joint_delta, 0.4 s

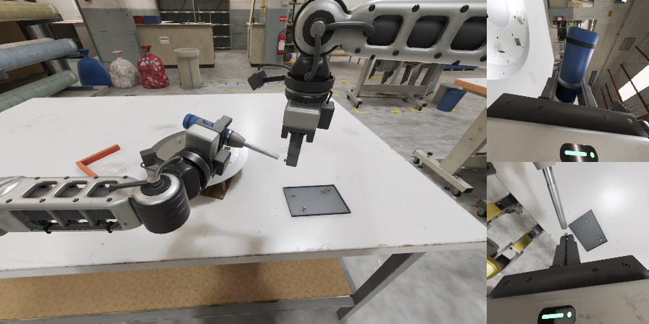R joints 116 35 -100 103 -69 90 -2, 416 -122 169, 1 1 -100, 93 -38 0, 2. L joints 76 35 -90 129 -14 -72 -15, 492 9 194, 93 -37 -1, -9 -23 97, 34. Torso joints 267. Base. Head -4 38. Camera 126 -6 393, 78 -6 -62, -7 -100 0

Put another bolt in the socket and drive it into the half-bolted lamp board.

R499496500498500499502498 L500501500502501500499466
